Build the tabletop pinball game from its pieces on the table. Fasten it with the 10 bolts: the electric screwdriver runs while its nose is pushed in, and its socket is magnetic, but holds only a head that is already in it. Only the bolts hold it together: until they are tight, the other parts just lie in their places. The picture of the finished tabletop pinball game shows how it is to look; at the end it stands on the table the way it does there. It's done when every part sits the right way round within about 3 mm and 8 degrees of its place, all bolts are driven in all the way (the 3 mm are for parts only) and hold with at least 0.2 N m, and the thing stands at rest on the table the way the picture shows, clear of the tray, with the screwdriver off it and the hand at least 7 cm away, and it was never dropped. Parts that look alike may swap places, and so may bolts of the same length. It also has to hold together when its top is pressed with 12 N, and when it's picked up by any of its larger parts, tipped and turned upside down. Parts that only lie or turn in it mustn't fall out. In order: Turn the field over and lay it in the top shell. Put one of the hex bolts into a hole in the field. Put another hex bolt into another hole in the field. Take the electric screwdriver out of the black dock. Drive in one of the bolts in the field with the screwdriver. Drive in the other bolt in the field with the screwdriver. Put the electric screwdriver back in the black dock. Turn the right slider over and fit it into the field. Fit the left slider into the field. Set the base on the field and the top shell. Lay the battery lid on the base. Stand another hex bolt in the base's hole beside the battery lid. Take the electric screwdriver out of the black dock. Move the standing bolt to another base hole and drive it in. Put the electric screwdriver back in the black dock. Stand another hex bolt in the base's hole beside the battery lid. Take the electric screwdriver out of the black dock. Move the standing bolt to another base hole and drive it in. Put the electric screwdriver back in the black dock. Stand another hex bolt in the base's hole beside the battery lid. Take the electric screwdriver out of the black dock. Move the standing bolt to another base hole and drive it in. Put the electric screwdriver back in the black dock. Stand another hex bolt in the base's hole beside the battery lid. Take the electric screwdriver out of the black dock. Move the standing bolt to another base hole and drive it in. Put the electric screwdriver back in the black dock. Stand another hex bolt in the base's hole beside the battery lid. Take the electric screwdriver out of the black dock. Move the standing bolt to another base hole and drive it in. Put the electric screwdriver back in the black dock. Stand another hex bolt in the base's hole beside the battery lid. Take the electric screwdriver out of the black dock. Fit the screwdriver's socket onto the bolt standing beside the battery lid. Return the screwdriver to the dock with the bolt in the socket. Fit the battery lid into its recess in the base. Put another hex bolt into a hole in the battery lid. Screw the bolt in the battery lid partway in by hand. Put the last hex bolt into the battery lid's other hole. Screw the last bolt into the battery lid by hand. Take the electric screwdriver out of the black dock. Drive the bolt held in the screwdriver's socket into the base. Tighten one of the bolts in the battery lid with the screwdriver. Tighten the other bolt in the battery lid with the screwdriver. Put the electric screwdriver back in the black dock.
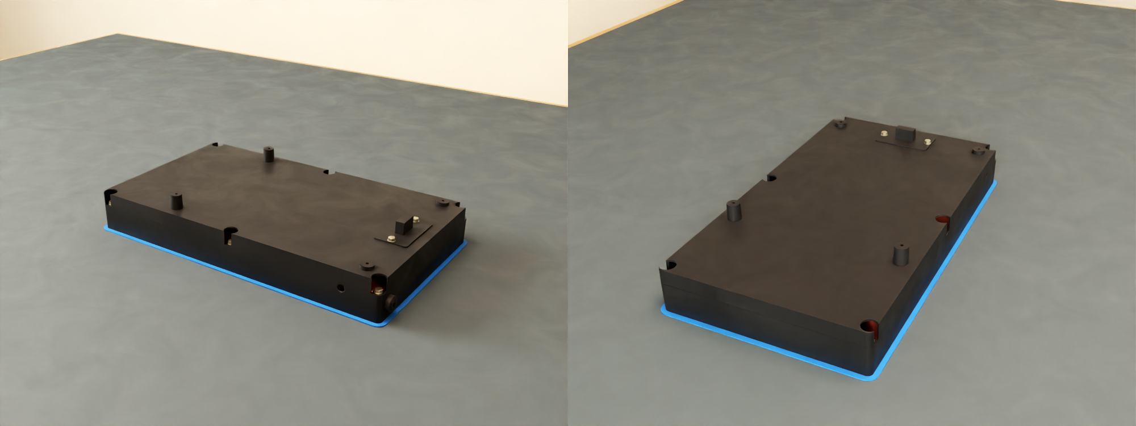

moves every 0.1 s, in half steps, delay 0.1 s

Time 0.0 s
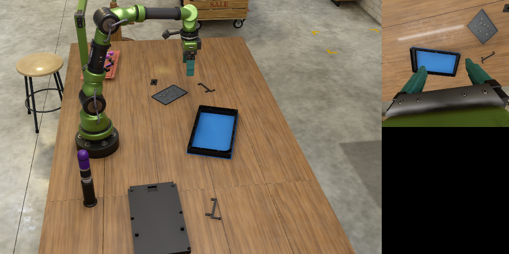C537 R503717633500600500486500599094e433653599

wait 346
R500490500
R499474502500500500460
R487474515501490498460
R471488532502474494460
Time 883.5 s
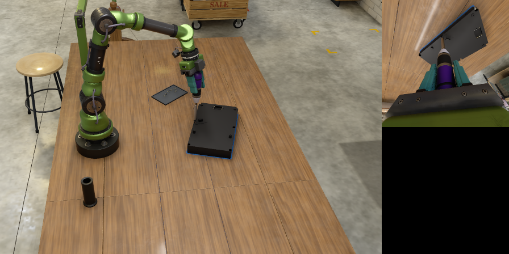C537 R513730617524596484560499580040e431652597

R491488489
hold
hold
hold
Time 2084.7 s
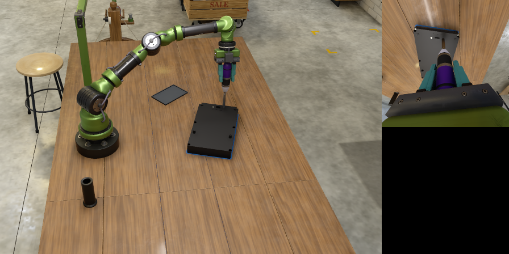C537 R543736642504596473599500515039e467692636

hold
hold
hold
hold
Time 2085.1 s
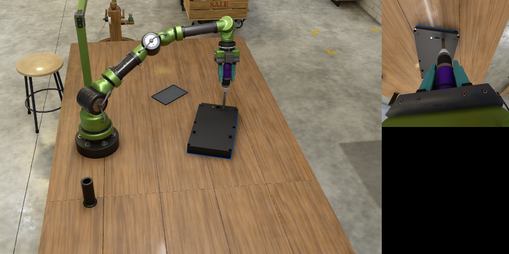C537 R543736642504596474599500514039e467692636

hold
R500508500
hold
hold
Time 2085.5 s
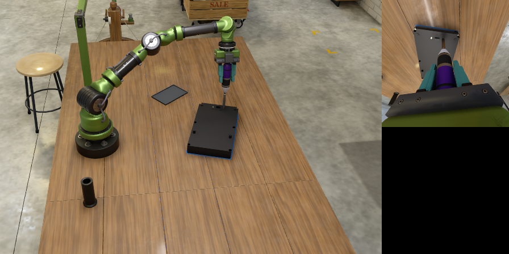C537 R543736642504596474599500514039e467692636

hold
hold
hold
hold
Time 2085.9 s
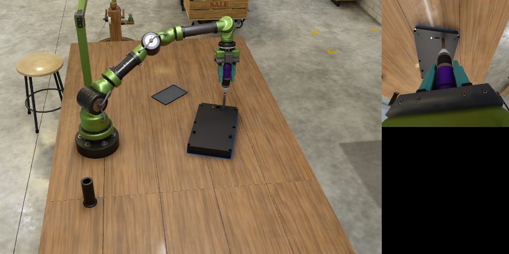C537 R543736642504596474599500514039e467692636

hold
hold
hold
hold
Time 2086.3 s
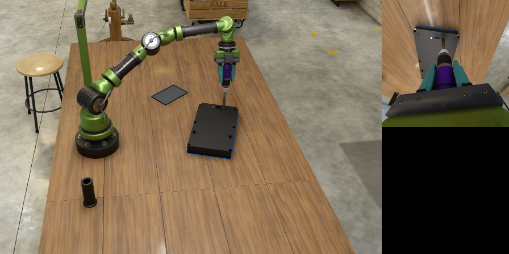C537 R543736642504596474599500514039e467692636

hold
hold
R503508499
hold
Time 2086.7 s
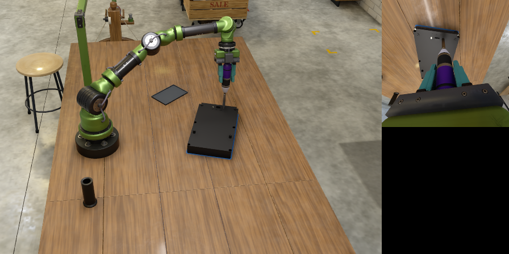C537 R543736642504596474599500514039e467692636

R500508500
hold
hold
hold
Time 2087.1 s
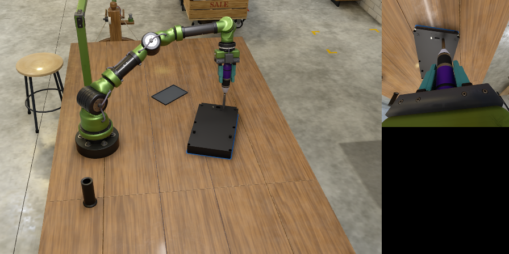C537 R543736642504596474599500514039e467692636

hold
hold
R500508500
hold
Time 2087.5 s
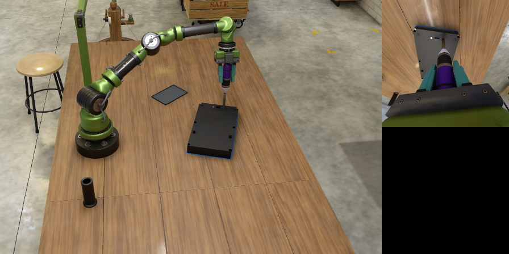C537 R543736642504596473599500515039e467692636

R501508498
hold
hold
R500508500
hold
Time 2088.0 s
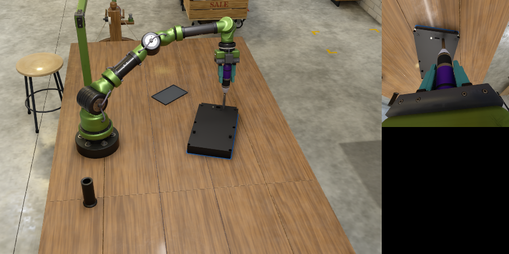C537 R543737642504596474599500515039e467692636

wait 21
R500504500
R500498500
R500498500
R500498500
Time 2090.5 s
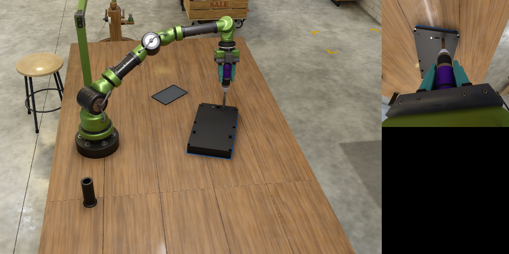C537 R543736642504596473599500514039e467692636

hold
R498496499
R501496498
R503496499
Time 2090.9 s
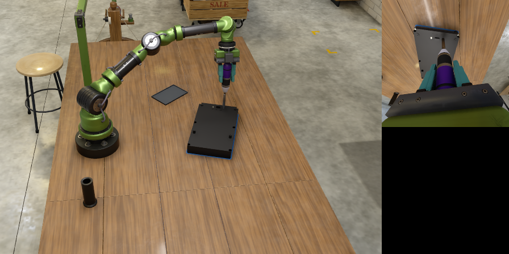C537 R543736642504596473599500514039e467692636

hold
R502494501
R499494502
R497494501
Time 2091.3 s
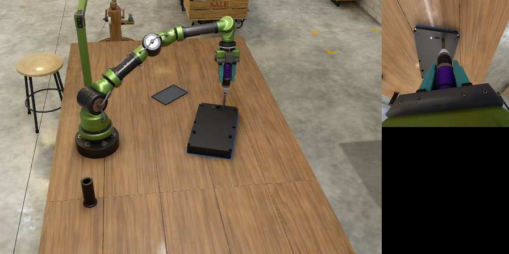C537 R543736642504596473599500514039e468693636

R498494499
R501494498
hold
hold
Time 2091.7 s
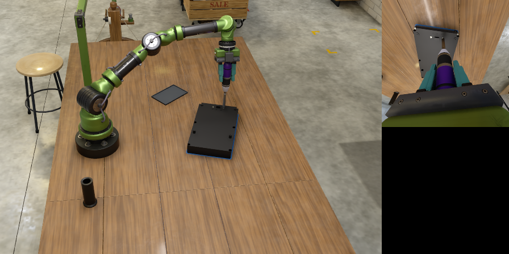C537 R543735642504596473599500514039e467692636

R499498502
hold
R497498501
R496498499
R499496497
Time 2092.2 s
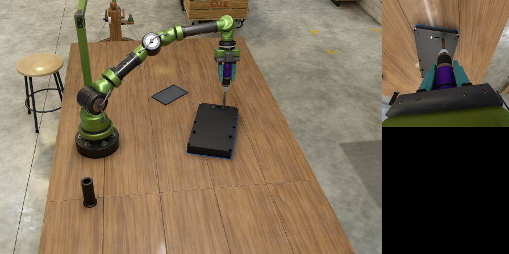C537 R543735642504596473599500514039e467692636

R503496499
hold
R501498503
R501494503
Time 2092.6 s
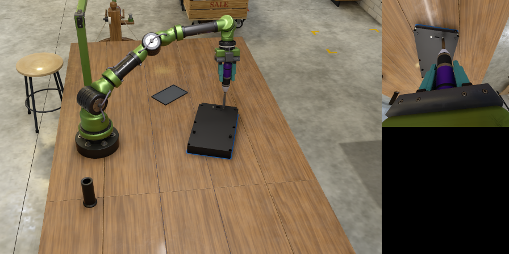C537 R543735642504596473599500514039e467692636

R500494500
R498496499
R498496499
hold
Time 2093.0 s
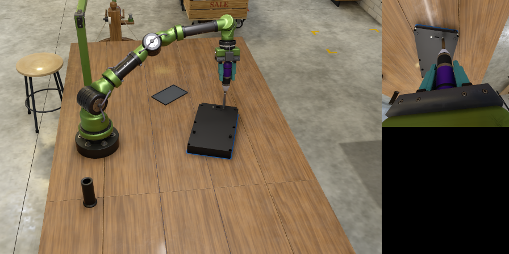C537 R543734642504596473599500514039e467692636

hold
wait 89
R500486500
R499470497
R494464479500502500500
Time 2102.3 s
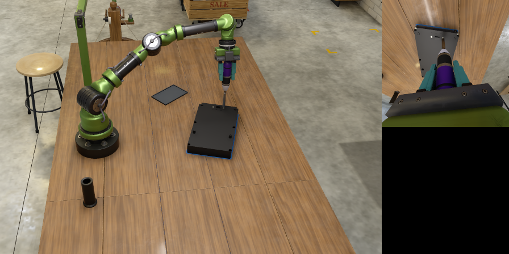C537 R543733642504596473599500514039e468692635

R488466454500506500500
R480470432500508500500
R473474415500510500500
R467478407500510500500
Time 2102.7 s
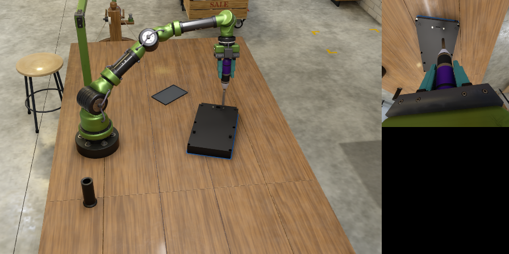C537 R541726633503596473599500511039e464685633

R464478402500512500500
R459480405499512502500
R454480407497512501500
R451482412498512499500e461464483
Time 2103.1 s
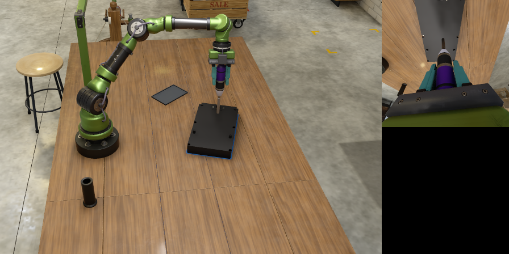C537 R533722612501596473600500502039e455674629

R448486414500514500500
R446488415499514502500
R443488416499514502500
R441490416500516500500
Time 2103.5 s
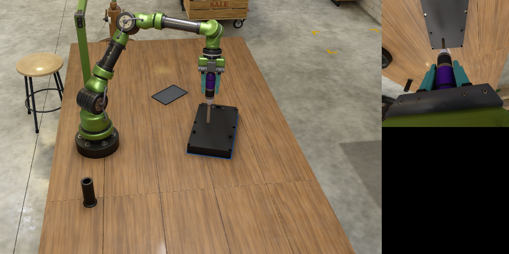C537 R522719593498596473600500492039e447666625

R437494416500516500500
R434496418500516500500
R434496418500518500500e470480476
R436494418499518502500
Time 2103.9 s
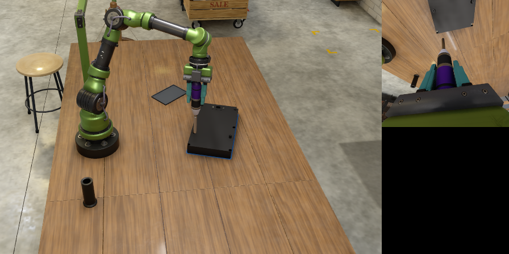C537 R508718574495596473598500481039e438659618

R437494416499518502500
R436498418500518500500
R435498422498518499500
R434498424500520500500
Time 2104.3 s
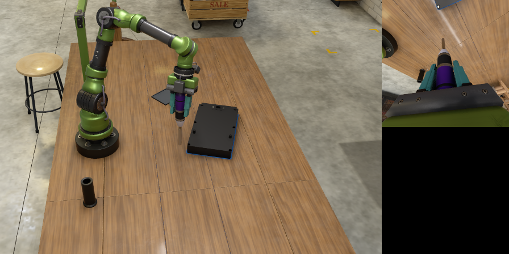C537 R494718555491596475594500467039e433655612

R434500424500520500500
R432500423499520502500
R430498423499520502500
R428498424498522499500
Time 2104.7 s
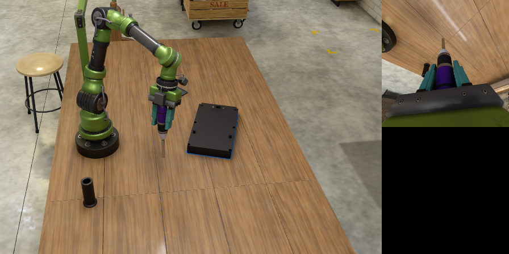C537 R479718538487596476588500453039e431654606

R426500430498522499500e488492467
R422498435500520500500
R417496439500520500500
R410496452500522500500
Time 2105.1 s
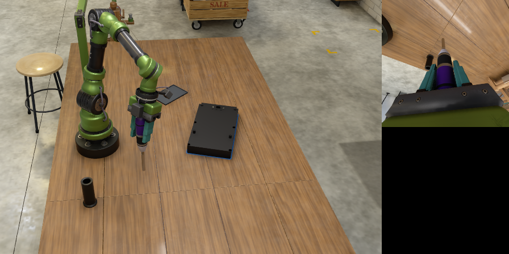C537 R463718522484596478580500439039e429652599

R405498469499522502500
R403496489499520502500
R403494506500518500500
R413494510500514500500e512506527
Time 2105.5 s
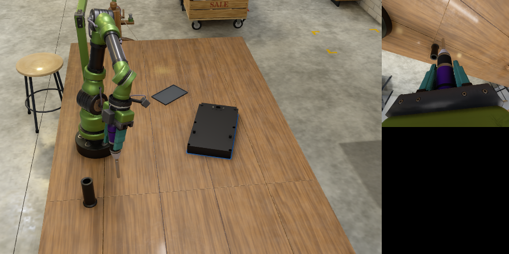C537 R442718515480596481569500427039e430652600

R425496505499512502500
R439498495e511502497
R453500483
R468498481
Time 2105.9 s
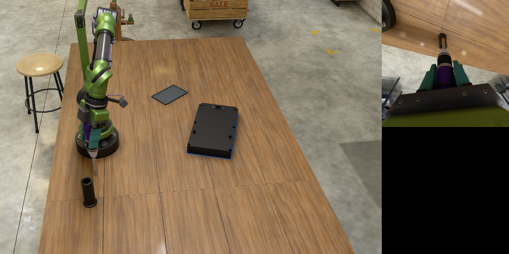C537 R425718516479596483562500422039e433653603

R478498484500500500500
R486498491
R497498497
hold
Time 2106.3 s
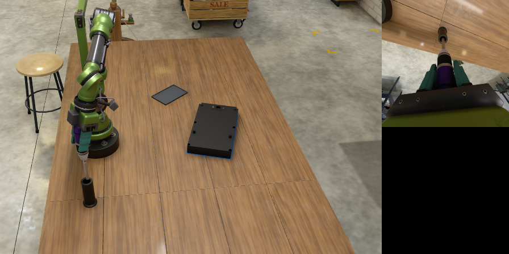C537 R419718512479596483562500422039e431652599

hold
hold
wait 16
R496498499
R492498498e509502499
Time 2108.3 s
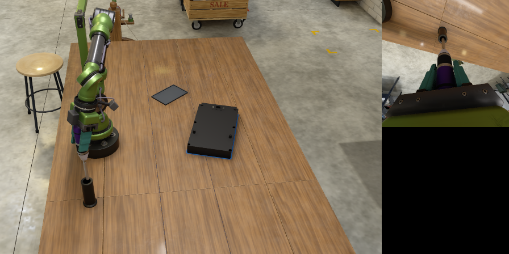C537 R419718512479596483562500422039e431652599

R494504498
R498514499
R497538501
R497560501
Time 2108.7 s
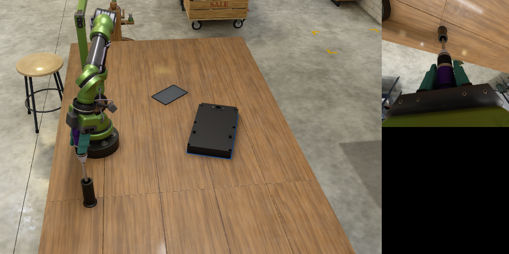C537 R418721512479596483562500422039e432653599

R500570500
R501568498
R500560500
R498550499
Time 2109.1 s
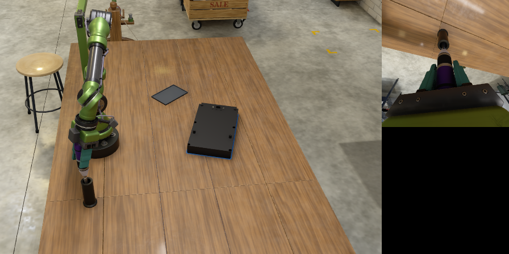C537 R418736512478596483562500422039e429652595

R500536500
R499526502
R499516502
R499518502
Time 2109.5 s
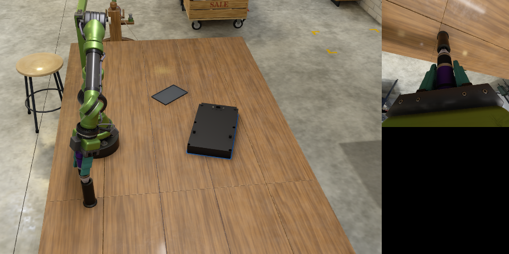C537 R418742512478596483562500422039e425651590

hold
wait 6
R499520502499500497521
hold
hold
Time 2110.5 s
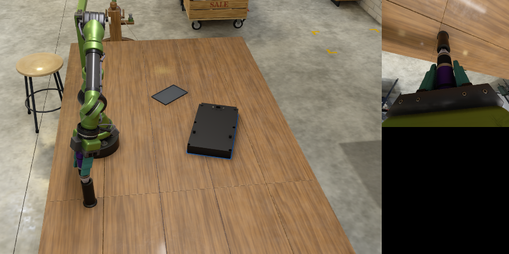C537 R418742511478596483562501422039e424651590

R497520503
hold
hold
hold
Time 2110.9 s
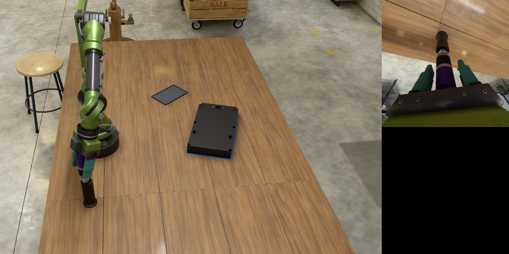C537 R418743511478596482562499422060e424651590

R496518507502502501500
hold
hold
hold
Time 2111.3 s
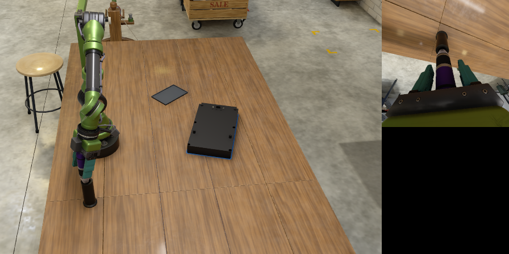C537 R418743511478596482562500422060e424651590

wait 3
R499512510
R506502515
R513486519
R521462519
R529444522
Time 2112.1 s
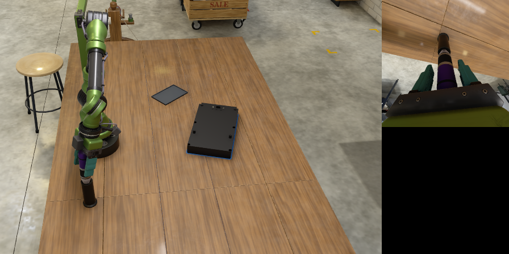C537 R420742513478596483562500421060e428651593

R533442528
R533448528
R528456524
R521464519e506508527
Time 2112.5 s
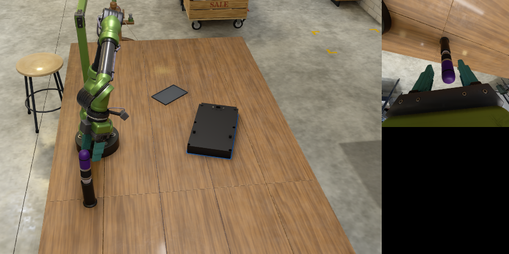C537 R426730519478596483562500421060e437655604

R515474513
R508482507
R503492503
hold
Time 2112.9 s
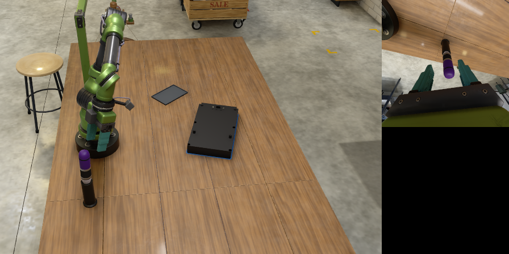C537 R430724522478596483562500421060e439656609

hold
hold
hold
hold
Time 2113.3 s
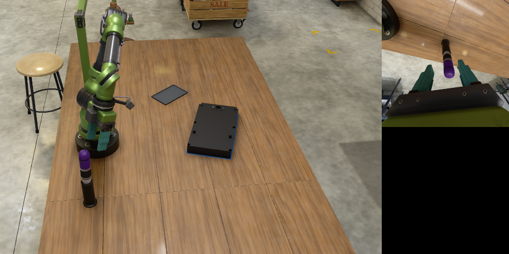C537 R430723522478596483562500421060e439656609

hold
hold
hold
hold
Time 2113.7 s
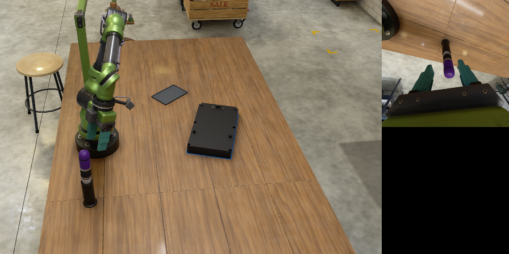C537 R430723522478596483562500421060e439656609

done
